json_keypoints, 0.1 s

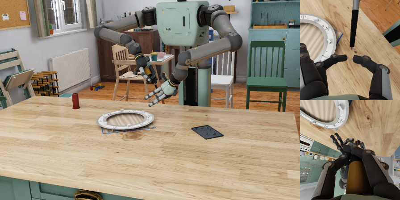R 485 36 196, 32 67 -67, -94 18 -28, 21, tips 0 -3 143, 23 -8 141, 0 36 147, -23 -9 141. L 499 122 100, -23 -64 -73, -94 34 0, 12, tips 0 16 128, 23 -102 129, 0 -14 131, -23 -100 132. Base. Camera 1987 1095 622, -78 -56 -28, -57 82 -4
{"right": {"points": [445.8, -43.5, 276.2, 504.1, 32.8, 201.3, 465.1, 40.1, 189.8], "thumb": [0.0, -3.0, 143.3], "index": [23.0, -7.6, 140.6], "middle": [0.0, 36.0, 146.8], "ring": [-23.0, -8.6, 140.6]}, "left": {"points": [527.4, 198.4, 187.8, 484.5, 127.5, 99.7, 514.2, 116.7, 99.5], "thumb": [0.0, 15.7, 128.4], "index": [23.0, -102.4, 129.3], "middle": [0.0, -13.6, 130.6], "ring": [-23.0, -99.7, 131.8]}, "base": [0.0, 0.0, 0.000]}

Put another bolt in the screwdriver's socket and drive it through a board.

{"right": {"points": [446.0, -43.8, 277.1, 497.1, 33.8, 200.1, 472.4, 38.4, 192.8], "thumb": [0.0, 14.1, 133.2], "index": [23.0, -8.0, 140.3], "middle": [0.0, 8.0, 139.2], "ring": [-23.0, -7.6, 141.6]}, "left": {"points": [527.5, 199.6, 186.9, 484.5, 128.7, 98.7, 514.4, 117.8, 98.6], "thumb": [0.0, 16.0, 128.5], "index": [23.0, -102.6, 129.7], "middle": [0.0, -14.4, 130.6], "ring": [-23.0, -103.5, 127.9]}}
